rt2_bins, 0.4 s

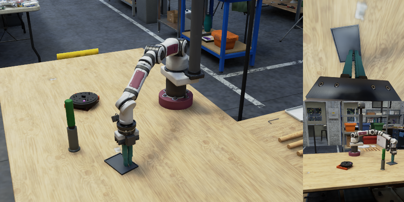R 400 394 775, 1 0 -100, -100 -8 -1, 6. Camera 764 1471 1605, -35 -82 -45, -92 40 -1

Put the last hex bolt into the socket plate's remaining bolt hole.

0 128 126 142 127 128 128 255
